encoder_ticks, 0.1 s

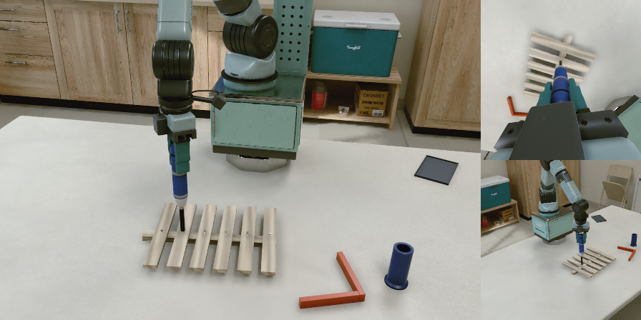R joints 31 35 25 112 -23 38 64, 437 -115 204, 1 0 -100, -82 -57 -1, 32. Camera 1276 149 682, -87 -14 -47, -16 99 1
2400,2442,2336,3328,1782,2475,2780,32

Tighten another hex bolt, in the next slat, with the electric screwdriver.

2395,2450,2330,3331,1776,2464,2786,0
